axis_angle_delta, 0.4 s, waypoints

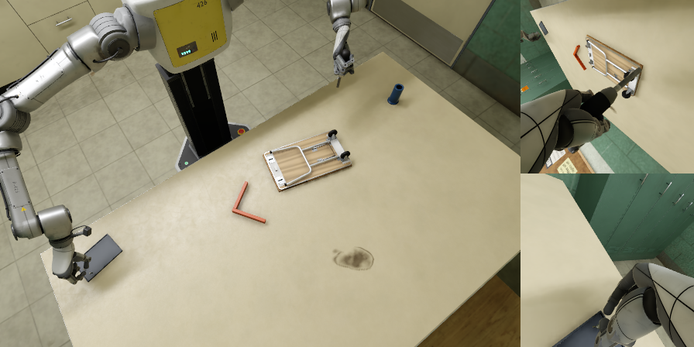R 457 -710 808, 4 8 -100, 66 -75 -4, 0, tips 18 39 122, 19 62 124, 7 47 80, -11 44 71. L 433 475 1022, 94 23 -26, -11 91 40, 0, tips 25 -81 121, 25 -86 105, 5 -61 92, -13 -52 86. Base. Camera 1005 -299 1894, -42 23 -88, 56 83 -5

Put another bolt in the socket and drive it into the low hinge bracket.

right position: 0.0 -0.1 -3.0; rotation: -0.07 -0.03 1.00 5.5; thumb: 0.0 0.0 0.0; index: 0.0 0.0 0.0; middle: 0.0 0.0 0.0; ring: 0.0 0.0 0.0
left position: 0.0 0.0 0.0; rotation: -0.96 0.27 0.06 0.7; thumb: 0.4 -1.5 -1.2; index: 0.0 0.6 -0.1; middle: 0.0 0.1 -0.2; ring: 0.0 0.1 -0.3
base: 0.0 -0.1 0.0
